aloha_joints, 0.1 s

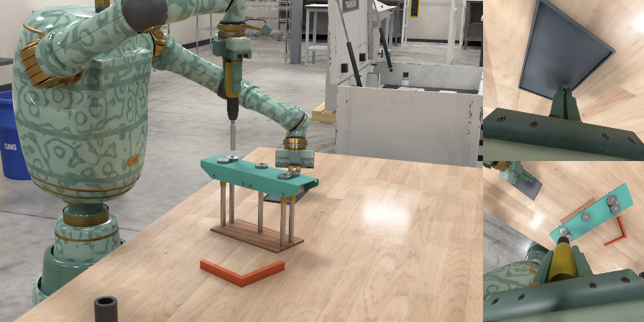R joints 124 16 -95 95 149 -107 65, 438 -10 362, 0 5 -100, 73 -68 -3, 34. L joints 57 48 -65 82 104 -73 149, 527 261 21, 10 -39 -92, 97 26 0, 3. Torso joints 307. Base. Camera 1033 -1607 635, -32 91 -26, 94 34 1
[0.988, 0.845, -1.141, 1.428, 1.813, -1.275, 2.599, 0.03, 2.159, 0.274, -1.650, 1.652, 2.597, -1.859, 1.133, 0.31, 0.307, 0.000, 0.000, 0.000]

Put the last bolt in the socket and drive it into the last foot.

[1.017, 0.862, -1.142, 1.486, 1.825, -1.317, 2.600, 0.00, 2.109, 0.490, -1.588, 1.780, 2.539, -1.718, 1.157, 0.22, 0.307, 0.000, 0.000, 0.000]
